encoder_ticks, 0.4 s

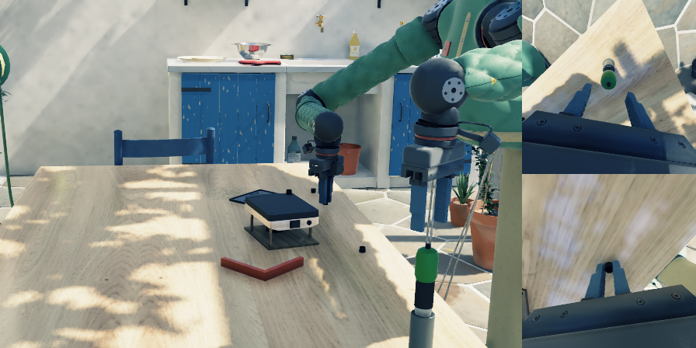R joints 50 35 -83 125 54 -94 134, 492 -21 28, 0 0 -100, -73 -68 0, 15. L joints 52 98 -63 88 95 -79 -60, 535 906 253, 0 0 -100, 77 63 0, 60. Torso joints 726. Camera 951 1983 593, -13 -96 -24, -99 13 2
2619,2446,1099,3475,2658,973,3572,15,2644,3160,1330,3044,3131,1147,1364,60,726

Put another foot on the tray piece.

2654,2423,1126,3474,2707,939,3580,12,2644,3160,1329,3043,3132,1147,1363,60,727
